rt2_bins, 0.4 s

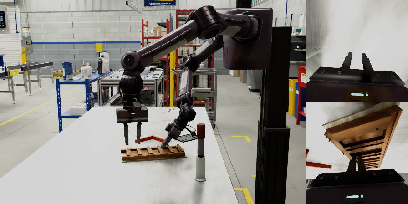R 435 7 800, 58 3 -81, -5 100 0, 6. L 520 483 976, 0 0 -100, 97 26 0, 31. Base. Camera 348 1609 1336, 8 -98 -19, -100 -8 -1

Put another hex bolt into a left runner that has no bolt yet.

0 129 128 127 128 128 128 206 128 128 128 128 128 128 183 128 128 128
